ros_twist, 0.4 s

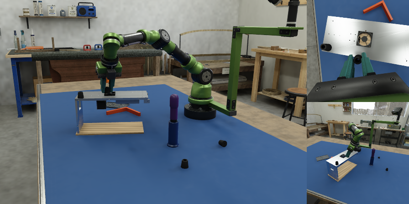R 518 90 207, 2 -42 -91, -100 -4 0, 24. Camera 768 1223 473, -36 -89 -27, -93 38 1

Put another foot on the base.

twist: {linear: {x: 0.098, y: -0.195, z: 0.004}, angular: {x: 0.01, y: -0.01, z: -0.10}}
gripper: {position: 0.018}
